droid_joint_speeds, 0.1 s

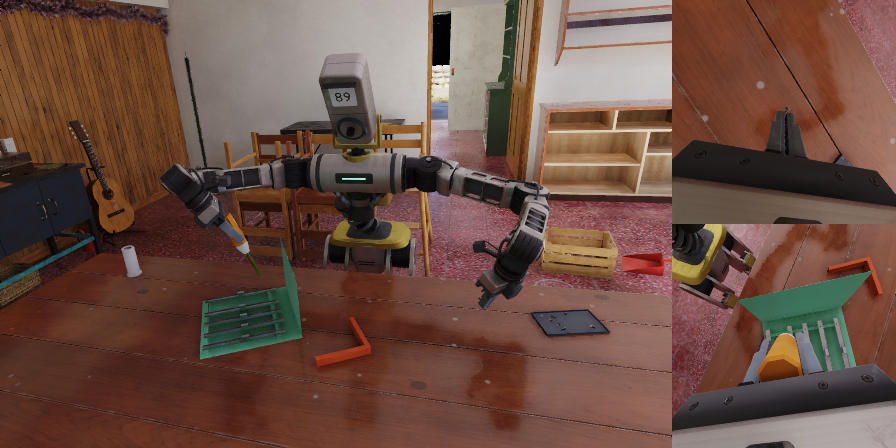R joints 92 55 -74 82 -53 108 97, 425 -245 992, -32 49 -81, 85 53 -1, 33. L joints 64 71 -66 86 -76 102 -119, 375 386 820, -32 -32 -89, -71 70 0, 1. Torso joints 306. Base. Camera 1347 304 1417, -89 -27 -37, -26 96 -6

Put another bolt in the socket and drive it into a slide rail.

[0.55, -0.80, -0.31, -0.92, -0.06, 0.23, -0.13, 0.79, 0.02, -0.35, 0.05, 0.06, 0.42, 0.10, 0.59, 1.00, -0.038, 0.000, 0.000, 0.00]
